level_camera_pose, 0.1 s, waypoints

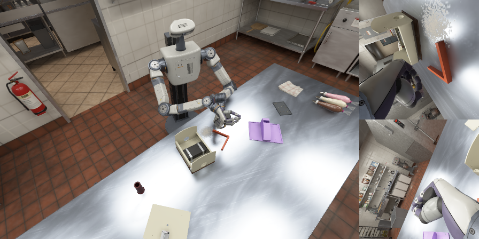R 300 801 688, 97 -2 -24, -22 27 -94, 0, tips 18 31 122, 22 43 123, 5 41 122, -10 39 75, -21 37 73. L 253 979 760, 53 45 -72, 84 -18 51, 0, tips 17 -39 106, 19 -51 107, 7 -44 70, -9 -41 62, -21 -40 56. Base. Camera 1075, -5 75 66, 100 7 0
R575700422597498476478527406000t500500500i500500500m500500500r500500500l500500500 L563745440553545428584482551000t500500500i500500500m500500500r500500500l500500500 B500500500

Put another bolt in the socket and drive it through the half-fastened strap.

R575700422597499476477527406000t501505499i499498499r500502491l500502485 Lt500499499r500501501
